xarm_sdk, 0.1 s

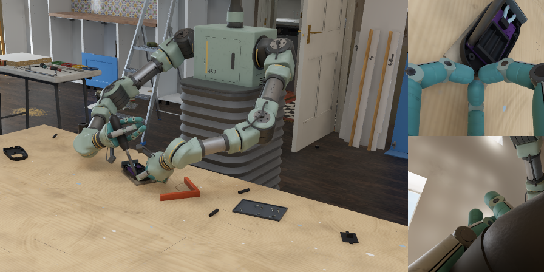R 515 -57 198, -16 88 44, -99 -16 -5, 25, tips 0 27 135, 13 12 155, -15 8 155. L 521 -7 38, -26 -79 -56, -45 -41 79, 7, tips 0 12 133, 10 -6 132, -10 -6 133. Base. Camera 1780 1125 689, -78 -56 -29, -59 81 3
right.set_servo_cartesian([515.1, -56.6, 198.0, -6.2, 63.7, 93.5])
right.set_gripper_position(151)
right.move_thumb(0.0, 27.1, 134.7)
right.move_index(13.4, 12.0, 155.4)
right.move_middle(-14.8, 8.2, 155.4)
left.set_servo_cartesian([520.7, -6.9, 38.2, 125.2, -14.6, -28.1])
left.set_gripper_position(44)
left.move_thumb(0.0, 11.9, 132.7)
left.move_index(9.8, -5.6, 132.4)
left.move_middle(-10.2, -5.8, 132.8)
base.move(0.0, 0.0, 0.0)

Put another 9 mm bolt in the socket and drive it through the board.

right.set_servo_cartesian([515.5, -64.2, 203.0, -5.5, 61.0, 94.2])
right.set_gripper_position(169)
right.move_thumb(4.0, 35.7, 127.0)
right.move_index(13.6, 7.9, 155.3)
right.move_middle(-14.2, 4.5, 155.0)
left.set_servo_cartesian([520.6, -6.7, 38.2, 125.2, -14.6, -28.1])
left.set_gripper_position(45)
left.move_thumb(0.0, 11.6, 132.6)
left.move_index(10.0, -5.6, 132.5)
left.move_middle(-10.1, -5.8, 132.9)
base.move(0.0, 0.1, 0.0)
